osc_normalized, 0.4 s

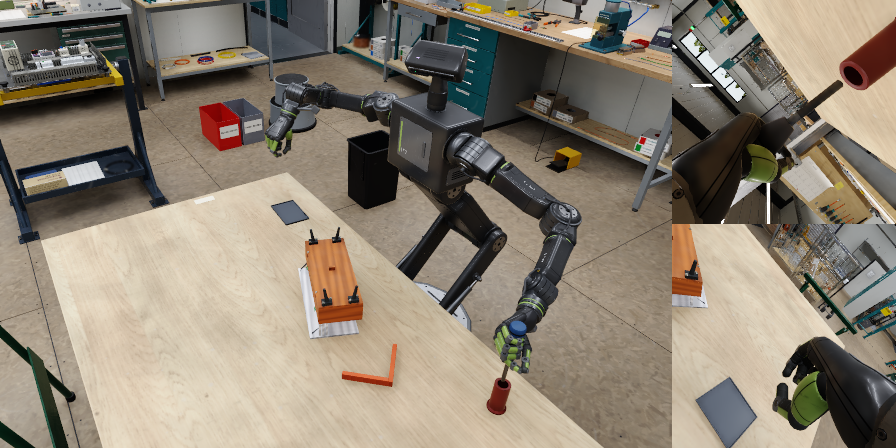R 442 -301 253, 0 0 -100, 94 33 0, 2, tips 18 35 107, 18 59 108, 6 43 74, -10 40 66, -21 39 60. L 430 787 213, 49 87 -10, -85 50 14, 0, tips 16 -43 124, 17 -52 123, 6 -41 77, -10 -38 74, -23 -36 71. Base. Camera 1196 1208 1103, -45 -69 -56, -84 54 2

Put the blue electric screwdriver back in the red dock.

[0.000, 0.000, 0.000, 0.000, 0.000, 0.000, 0.97, 0.000, 0.000, 0.000, 0.000, 0.000, 0.000, 0.000, 0.000, 0.000, 0.000, 0.000, 0.000, 0.000, 0.000, 0.000, -0.021, 0.009, -0.102, -0.005, -0.009, 0.000, 1.00, 0.000, 0.000, 0.000, 0.000, 0.000, 0.000, 0.000, 0.000, 0.000, 0.000, 0.000, 0.000, 0.000, 0.000, 0.000, 0.000, 0.000, 0.000]
